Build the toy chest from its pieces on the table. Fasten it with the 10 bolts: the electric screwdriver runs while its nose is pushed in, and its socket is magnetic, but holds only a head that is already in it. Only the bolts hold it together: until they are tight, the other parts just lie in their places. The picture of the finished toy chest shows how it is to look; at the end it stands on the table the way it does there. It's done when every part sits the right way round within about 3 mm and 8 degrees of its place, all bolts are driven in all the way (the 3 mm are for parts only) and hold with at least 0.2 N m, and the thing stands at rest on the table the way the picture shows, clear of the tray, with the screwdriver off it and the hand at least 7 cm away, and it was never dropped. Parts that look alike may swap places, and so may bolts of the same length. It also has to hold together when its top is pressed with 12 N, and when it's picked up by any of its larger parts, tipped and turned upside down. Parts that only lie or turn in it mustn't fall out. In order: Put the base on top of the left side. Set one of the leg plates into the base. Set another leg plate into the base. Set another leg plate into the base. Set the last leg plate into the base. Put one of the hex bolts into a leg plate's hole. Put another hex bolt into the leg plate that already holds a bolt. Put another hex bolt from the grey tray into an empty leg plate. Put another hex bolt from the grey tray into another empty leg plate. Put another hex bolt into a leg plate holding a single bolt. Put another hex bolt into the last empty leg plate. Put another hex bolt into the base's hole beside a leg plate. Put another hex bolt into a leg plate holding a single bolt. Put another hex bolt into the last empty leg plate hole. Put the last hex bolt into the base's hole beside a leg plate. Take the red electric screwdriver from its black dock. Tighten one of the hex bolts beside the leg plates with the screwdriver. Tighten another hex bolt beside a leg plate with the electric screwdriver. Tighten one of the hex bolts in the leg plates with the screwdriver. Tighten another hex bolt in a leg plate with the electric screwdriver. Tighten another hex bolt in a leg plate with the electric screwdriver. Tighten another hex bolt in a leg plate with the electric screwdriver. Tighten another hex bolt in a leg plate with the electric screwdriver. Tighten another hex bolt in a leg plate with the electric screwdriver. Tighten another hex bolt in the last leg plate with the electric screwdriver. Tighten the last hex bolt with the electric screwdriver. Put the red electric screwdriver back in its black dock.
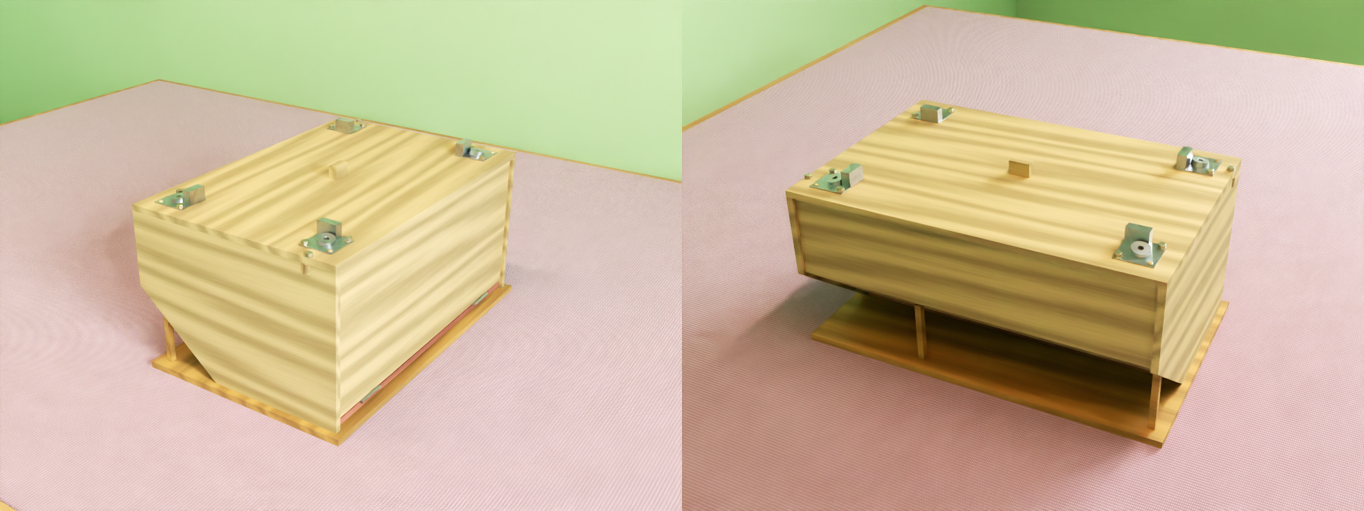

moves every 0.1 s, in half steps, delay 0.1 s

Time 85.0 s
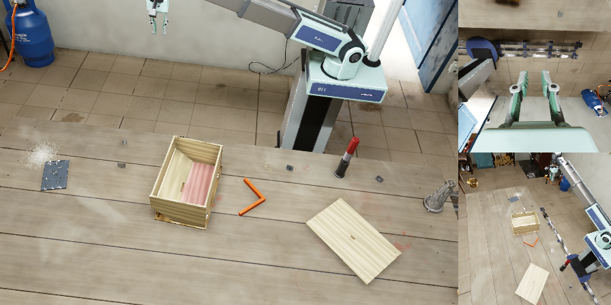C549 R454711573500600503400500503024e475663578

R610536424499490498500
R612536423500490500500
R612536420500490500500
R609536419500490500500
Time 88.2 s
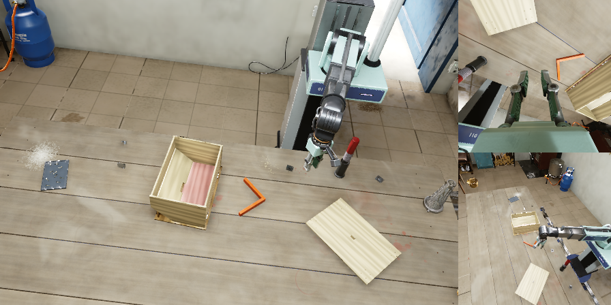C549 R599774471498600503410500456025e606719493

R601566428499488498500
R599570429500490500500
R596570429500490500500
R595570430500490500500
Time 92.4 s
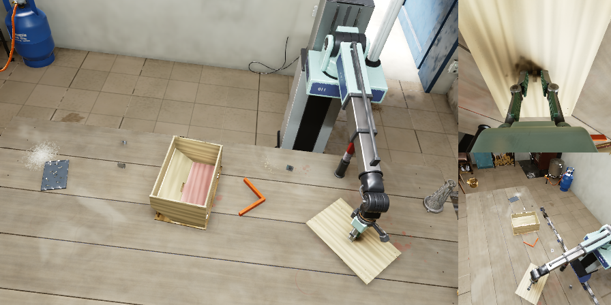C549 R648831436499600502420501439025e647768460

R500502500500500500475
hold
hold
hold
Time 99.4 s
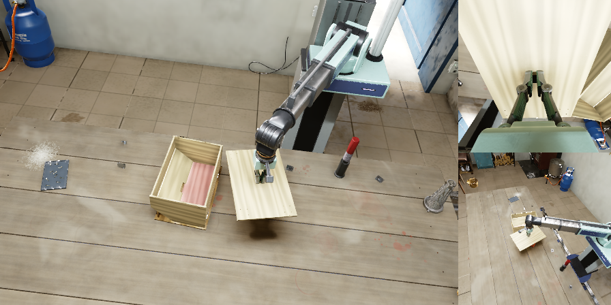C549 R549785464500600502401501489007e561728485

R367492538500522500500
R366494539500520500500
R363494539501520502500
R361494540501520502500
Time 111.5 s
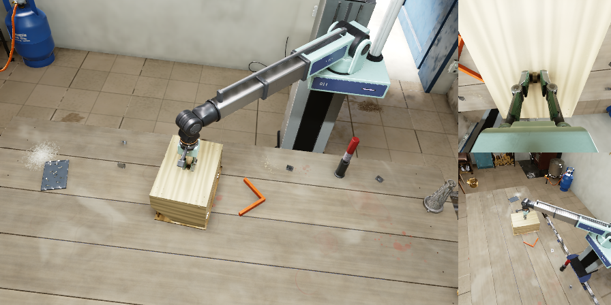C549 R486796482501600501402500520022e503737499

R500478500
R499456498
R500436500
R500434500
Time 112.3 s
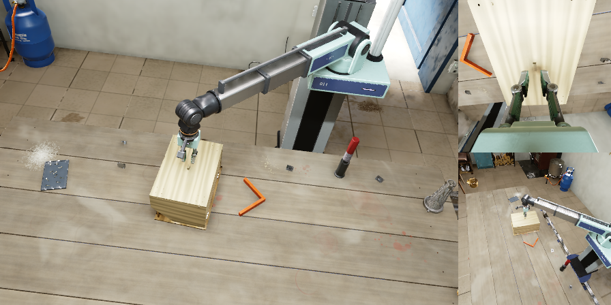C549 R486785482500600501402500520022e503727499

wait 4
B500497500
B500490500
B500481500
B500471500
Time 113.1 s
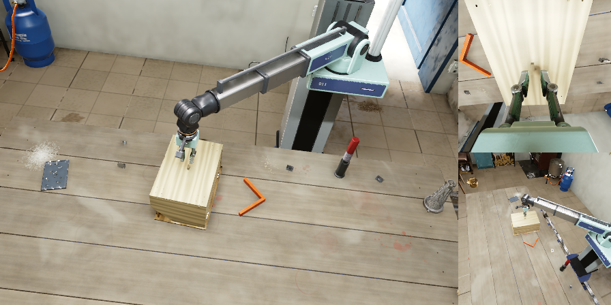C549 R483785482500600501402500520022e502727499

B500462500
B500454500
B500447500
B500441500
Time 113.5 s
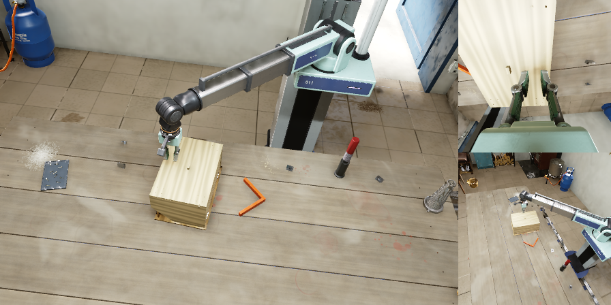C549 R467785483500600501402500520022e487727500

B500436499
B500432499
B500429500
B500428500
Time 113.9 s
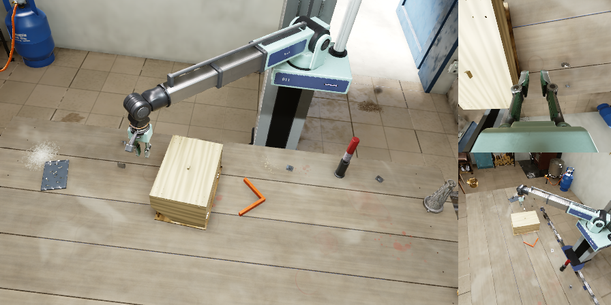C549 R439785486500600501402500520022e461727502

B500428500
B500429500
B500431500
B500435499
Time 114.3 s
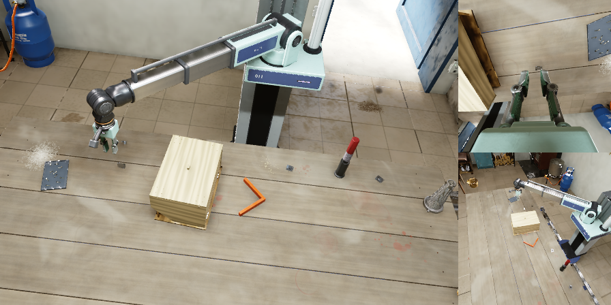C549 R409785488500600501402500520022e431727505

B500440499
B500446500
B500453500
B500460500
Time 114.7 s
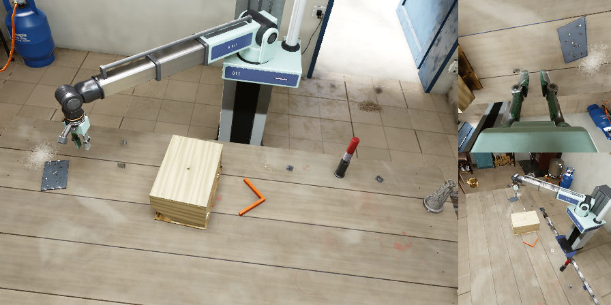C549 R384785491501600501402500520022e405727507

B500469500
B500478500
B500487500
hold
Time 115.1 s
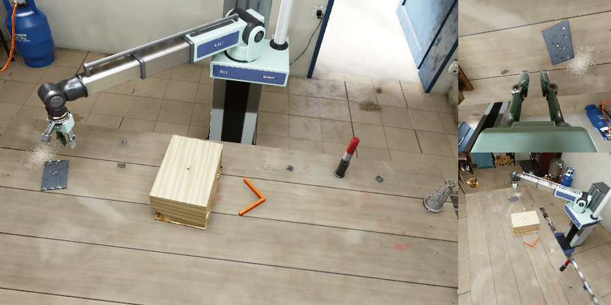C549 R372785492501600501402500520022e390727509

hold
hold
hold
hold
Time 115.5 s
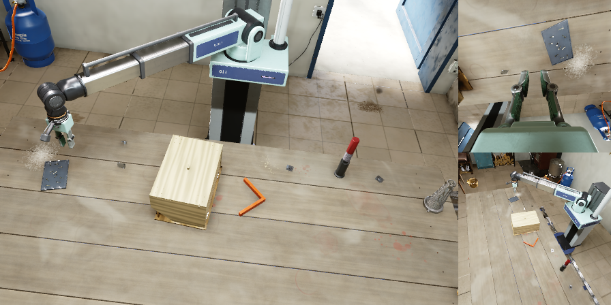C549 R372785492500600501402500520022e390727509

hold
hold
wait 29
R507494510503500500500
R517490524504500499505
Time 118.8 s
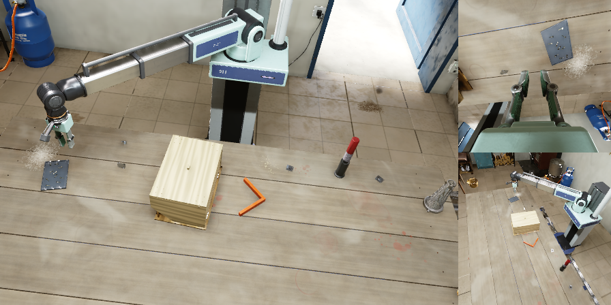C549 R372785492500600501402500520022e390727509

R535498549516498498500
R553514570528494497510
R564534587537492496500
R570546595541492495506
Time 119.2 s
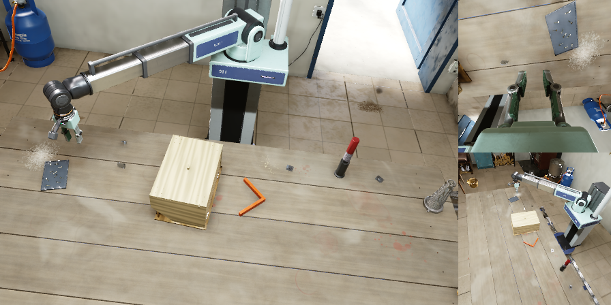C549 R380786502502599514402499518032e397729512

R571554599544492496500
R570560598546492496506
R566564593546492496500
R564568589546492496500
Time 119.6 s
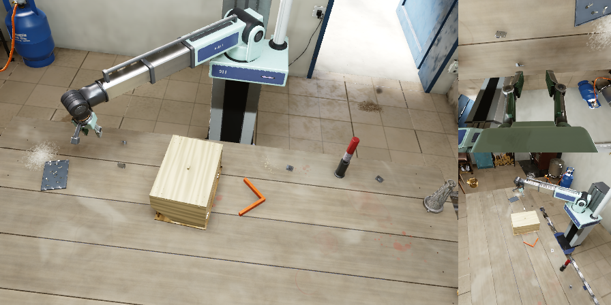C549 R390794517503593536401498513044e405737514

R562574586544492496500
R559580583544492496500
R556586575544492496500
R550590567544492496500
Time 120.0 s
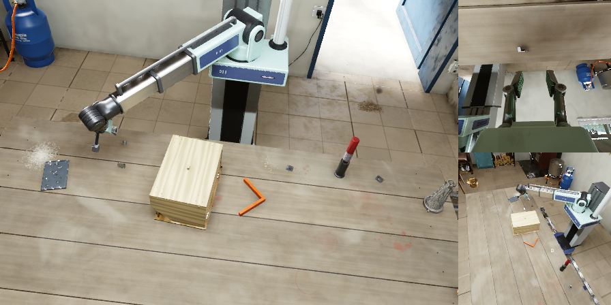C549 R401807532503581559400498508043e415753516

R540588553538494495500
R528580539529496496500
R515564521519498499500
R508548511
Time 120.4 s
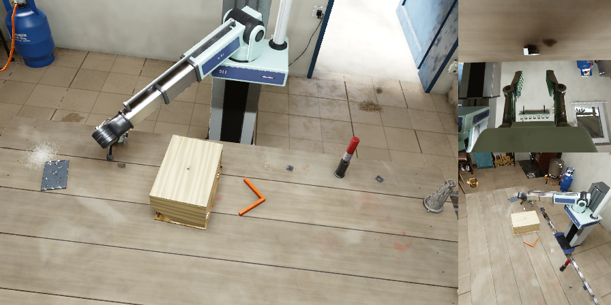C549 R408821541502567574400499504043e421773516

R503532505
R501524504
R498516501
R500510500
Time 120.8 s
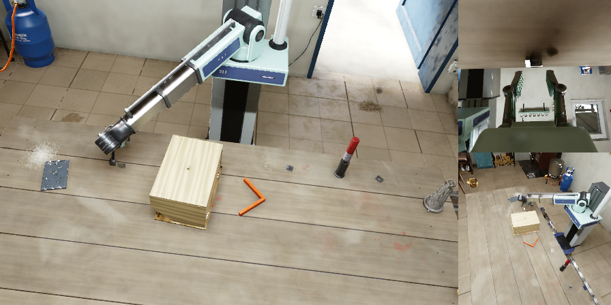C549 R408827542502565576400499504043e422781516

hold
hold
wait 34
R500502500
R500508500
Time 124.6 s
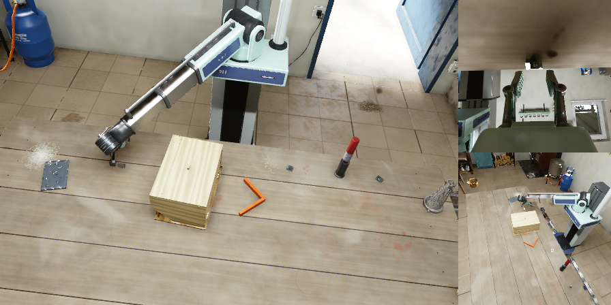C549 R408828542502565576400499504043e422781516

R498516501
R497522500
R499522498
R500520500
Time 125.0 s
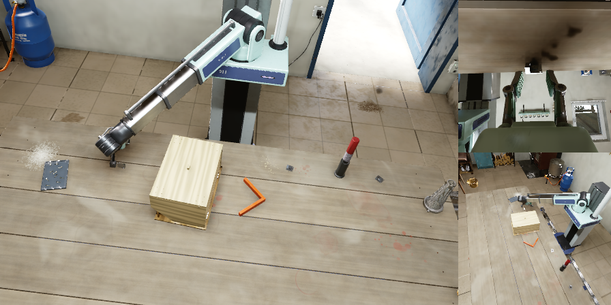C549 R408830542502565576400498504043e422783516

R500514500
R500510500
R500506500
hold
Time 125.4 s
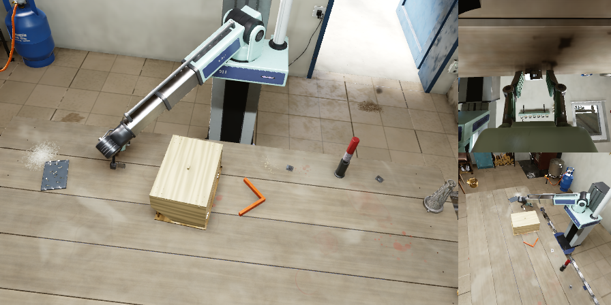C549 R408833542502565576400499504043e422786516

R500502500500498500460
R500500500502498499460
R500500500502500499460
R500500500500500500460
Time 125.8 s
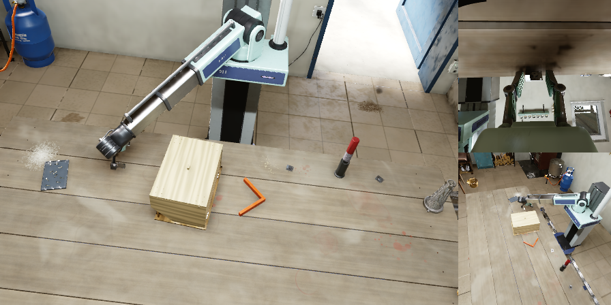C549 R408833542502565576400499503030e422786515

R500500500500500500490
R500500500500500500490
R500500500500500500490
hold
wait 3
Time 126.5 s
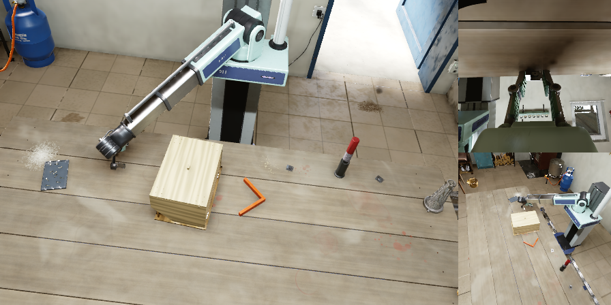C549 R408833542502565576400499503030e422786515

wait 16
R500492500493500500500
R500484500484500499500
R501480502466500500500
R500484503447500501500
R501490504432500502500
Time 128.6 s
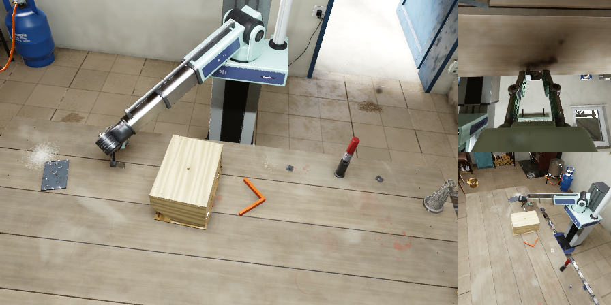C549 R408831542502571571400499503030e422781518

R499492506427500501500
R500496507425500502500
R499498506425500502500
R500498507425500502500
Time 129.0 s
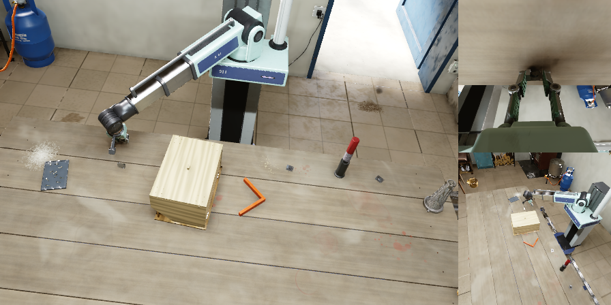C549 R408830542501593538400500503030e424769537

R499498506424500500500
R500498507424500500500
R500496507424500500500
R500496507425500502500
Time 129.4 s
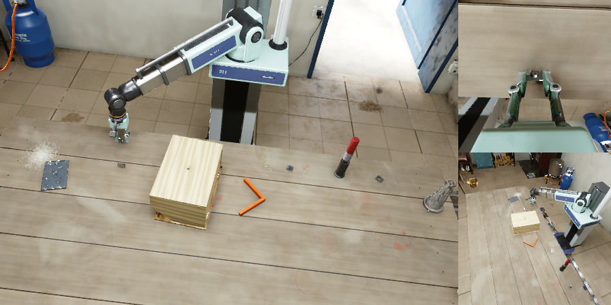C549 R408830543501600495400501503030e427766560

R500498507425502502500
R499500508425502502500
R499500508427502501500
R497500512437500501500
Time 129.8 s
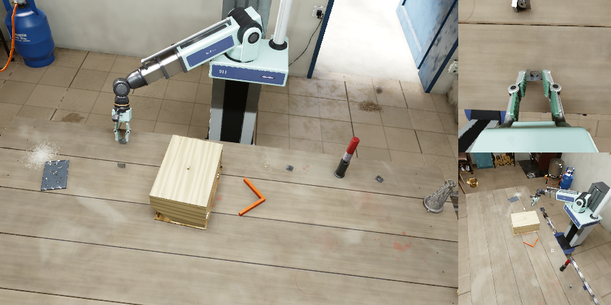C549 R409830543500588453400501503030e429771581

R498504514454500501500
R499508513473500500500
R500512507
R501510502
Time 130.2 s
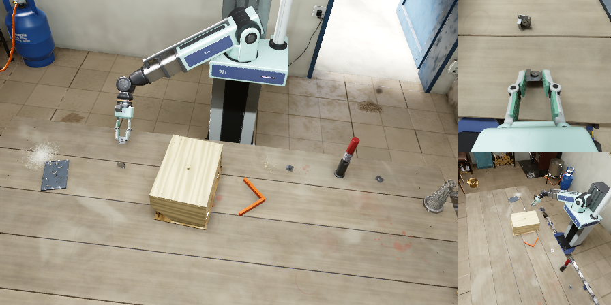C549 R408830545499570429400501503030e429780595

R500508500500500500500
hold
hold
hold
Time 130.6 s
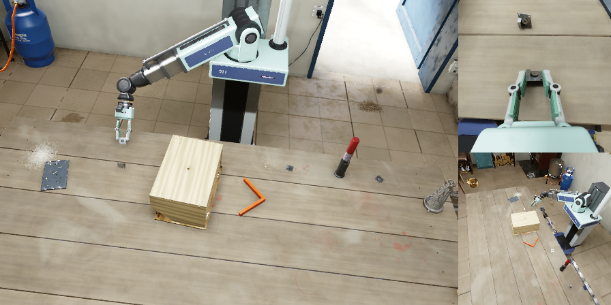C549 R408832545499569428400501503030e429782595

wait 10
R500502500
R500506500
R500508500
R500508500
R500506500
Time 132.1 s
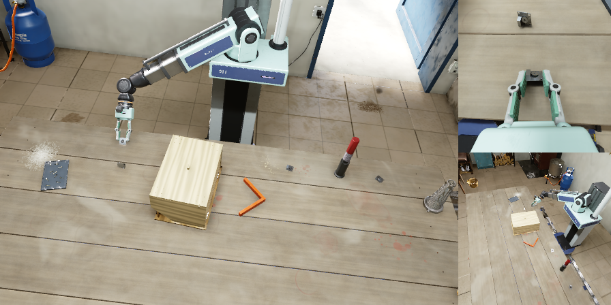C549 R408833545499569428400502503030e429783595

hold
R500502500500500500514
R500502500500500500512
hold
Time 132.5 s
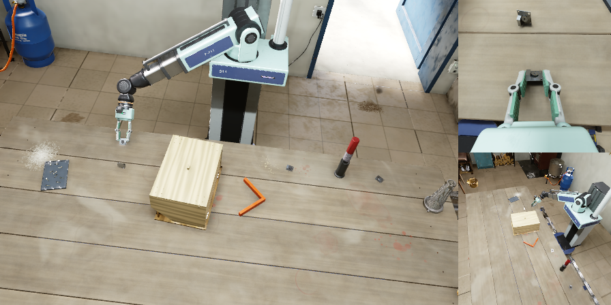C549 R408833545499569427400501503030e429783595

hold
hold
hold
hold
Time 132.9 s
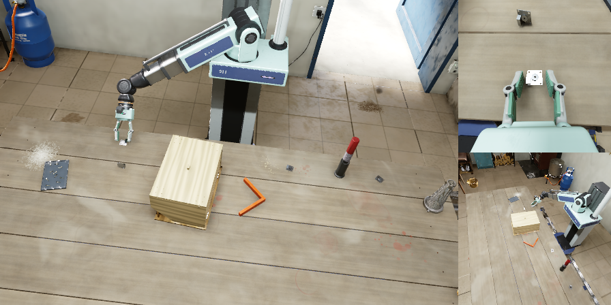C549 R408833545499569428400502503042e429783595

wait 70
R500496500
R500482500
R501470502506500501495
R502470503522500499500
R502476503540500498490
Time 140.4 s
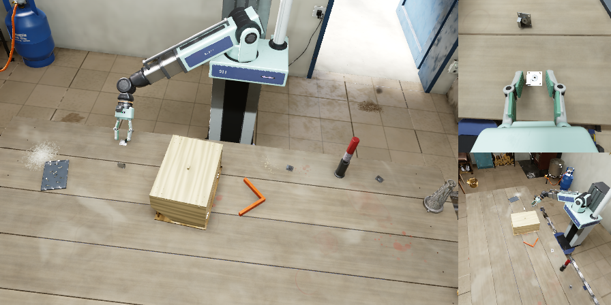C549 R408831545499569428400501503042e429781595

R501484502558500498500
R500486500568502498495
R502488499573502499500
R504490499574502501496
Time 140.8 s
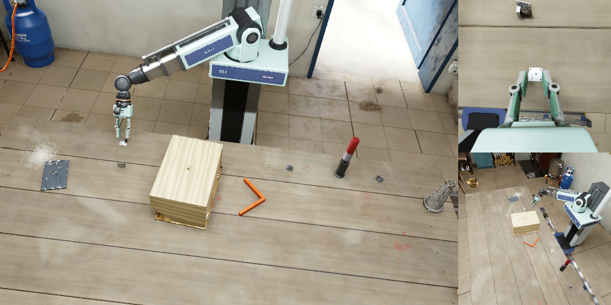C549 R409828546500587450400502503028e429770585

R508494497574502501500
R511496495569502500500
R511502492549502500500
R510510490529500499500
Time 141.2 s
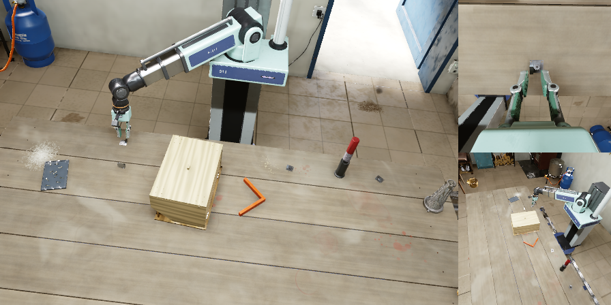C549 R410827546500600490400500505024e429762566

R507514495
R503514498
hold
R500506500
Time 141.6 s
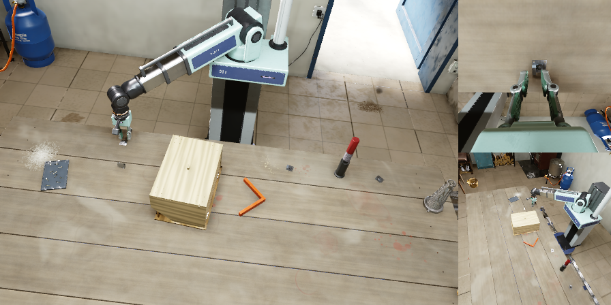C549 R411828545500600503400500505024e430764558

hold
hold
hold
hold
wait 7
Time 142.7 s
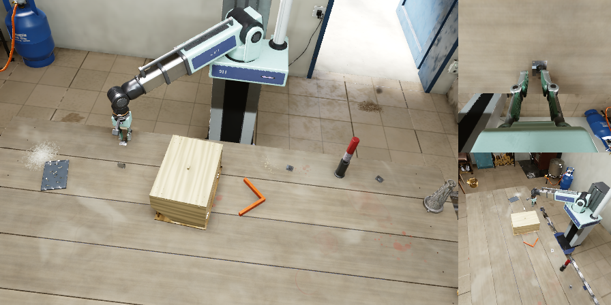C549 R411829545500600503400500505024e429764558

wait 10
R500504500500502500500
R501512502497504500500
R501520502
R501522502497504500500
R500520500
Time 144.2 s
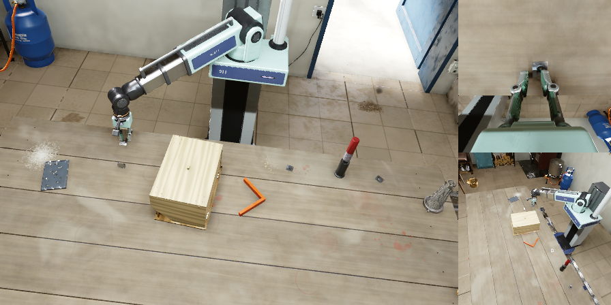C549 R411832545501600502400501507024e429766559

R500514500
R501510502
hold
hold
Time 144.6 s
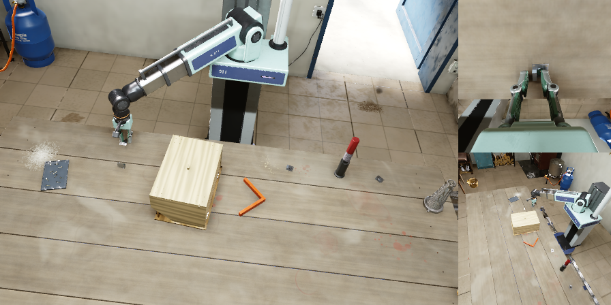C549 R411834546501600501400501508024e429768559

R500500500
R500500500501500502476
hold
hold
R499500498500500500500
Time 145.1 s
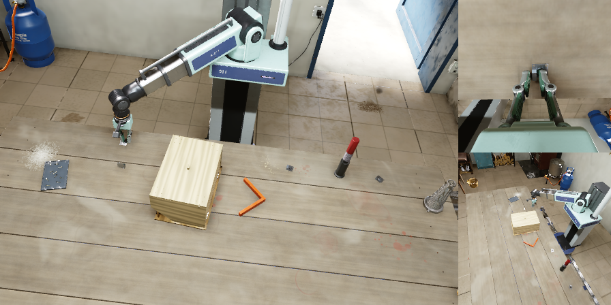C549 R411834546500600502400500508007e430768559

hold
hold
hold
hold
hold
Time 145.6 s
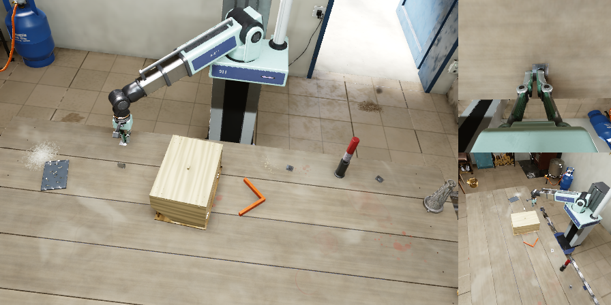C549 R411834545500600502400500508007e430768559

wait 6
R500490500
R502470499500502500500
R508444497500514500500
R524420493500534500500
R542406483500554500500
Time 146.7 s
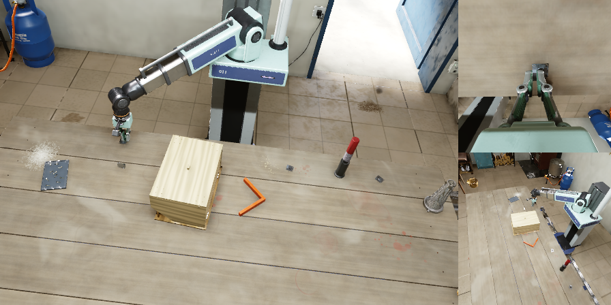C549 R412830545500600502400500510007e430765559

R562402470500568500500
R577408460500576500500
R587416453500578500500
R594424450499578498500
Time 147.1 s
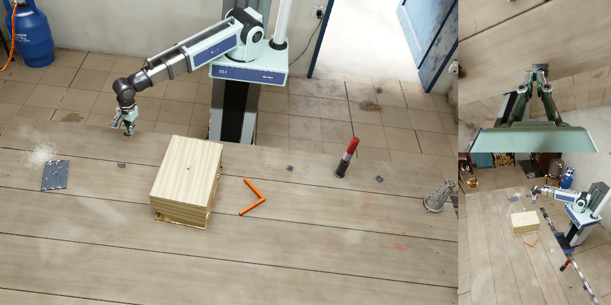C549 R420814540500600502410500544007e439751556

R600430448499578498500
R604434450499578498500
R606438449499580498500
R606444449500580497500
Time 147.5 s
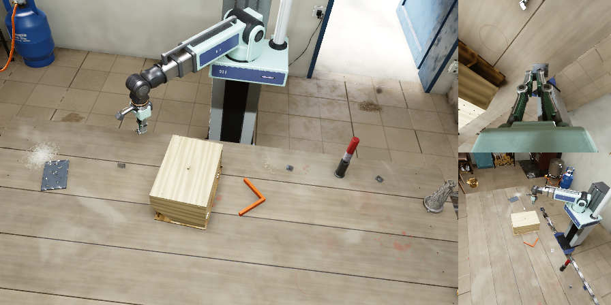C549 R436801531501600501439500579007e453741550

R606450446500580497500
R607456443499578498500
R609462446500578500500
R606470449500572500500
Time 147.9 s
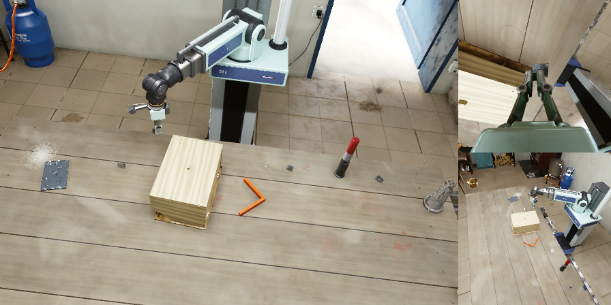C549 R455791520501600500486500599007e472732541

R595484454499558498500
R575500461499540498500
R547518476
R523526488
